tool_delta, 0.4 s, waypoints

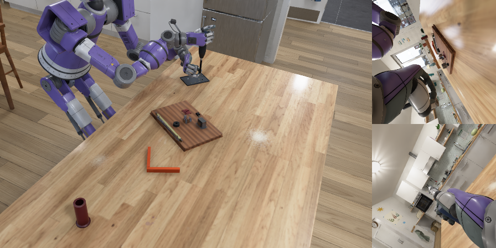R 171 610 1531, 70 -8 71, 71 -2 -70, 0, tips 66 95 80, 22 45 82, 5 42 80, -11 39 78. L 142 830 1483, 85 19 -50, 50 2 86, 0, tips 18 -40 106, 20 -52 108, 7 -45 66, -10 -42 58. Base. Camera 1717, 5 62 79, 100 -8 0

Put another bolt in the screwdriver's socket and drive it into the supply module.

R500500500500500500500t499501500i500501495m500501495r500500496 L499500498500500500501t501497498i500503498m500500499r500500500 B500500500
